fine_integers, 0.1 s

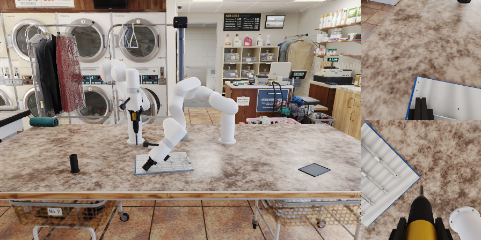R 295 -279 247, 0 2 -100, -57 -82 -1, 35. L 526 -185 39, 27 -68 -68, -93 -36 -1, 0. Camera 1715 -6 627, -96 0 -27, 0 100 0
29457,-27853,24724,-29832,9370,54,3523,52647,-18464,3853,20841,-14382,9182,0

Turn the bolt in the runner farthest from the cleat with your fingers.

29463,-27859,24817,-29829,9373,61,0,51942,-18055,1286,21091,-14496,8736,0
